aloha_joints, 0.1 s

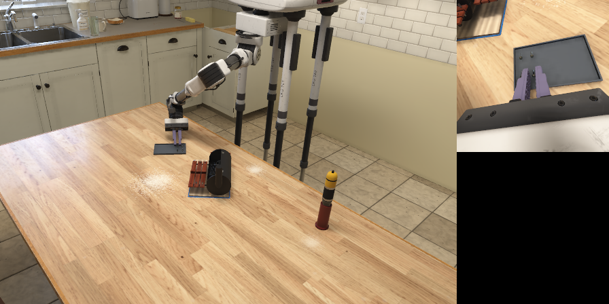R joints -24 91 130 118 129 104 -161, 660 -20 18, 43 66 -62, 84 -55 0, 11. Torso joints 666. Base. Camera 1571 1298 891, -60 -63 -50, -74 67 4
[-0.422, 1.595, 2.263, 2.063, 2.251, 1.811, -2.802, 0.10, 0.666, 0.000, 0.000, 0.000]

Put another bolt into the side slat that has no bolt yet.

[-0.421, 1.594, 2.265, 2.061, 2.252, 1.810, -2.803, 0.07, 0.665, 0.000, 0.000, 0.000]
